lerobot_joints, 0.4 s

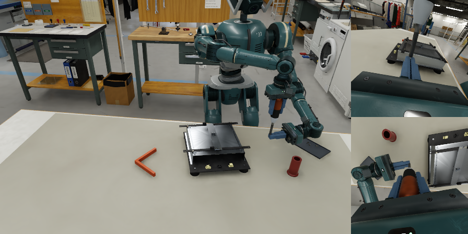R joints 99 4 -98 58 -79 89 50, 551 -1 257, -1 0 -100, 5 -100 0, 34. L joints 38 6 -18 46 102 -81 83, 549 8 120, 0 -100 -7, -100 0 0, 1. Torso joints 411. Base. Camera 1438 -528 822, -84 9 -53, 11 99 -2
{"right_j1.pos": 98.5, "right_j2.pos": 3.9, "right_j3.pos": -97.7, "right_j4.pos": 58.1, "right_j5.pos": -78.7, "right_j6.pos": 88.7, "right_j7.pos": 50.3, "right_grip.pos": 31, "left_j1.pos": 38.1, "left_j2.pos": 5.9, "left_j3.pos": -17.8, "left_j4.pos": 46.2, "left_j5.pos": 102.4, "left_j6.pos": -80.7, "left_j7.pos": 82.7, "left_grip.pos": 1, "t1.pos": 410.9, "forward.pos": 0.0, "left.pos": 0.0, "turn_left.pos": 0.0}

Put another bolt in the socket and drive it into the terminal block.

{"right_j1.pos": 98.5, "right_j2.pos": 4.0, "right_j3.pos": -97.9, "right_j4.pos": 58.2, "right_j5.pos": -78.5, "right_j6.pos": 88.6, "right_j7.pos": 53.4, "right_grip.pos": 0, "left_j1.pos": 38.1, "left_j2.pos": 5.8, "left_j3.pos": -17.8, "left_j4.pos": 46.3, "left_j5.pos": 102.6, "left_j6.pos": -80.7, "left_j7.pos": 82.7, "left_grip.pos": 0, "t1.pos": 411.0, "forward.pos": 0.0, "left.pos": 0.0, "turn_left.pos": 0.0}
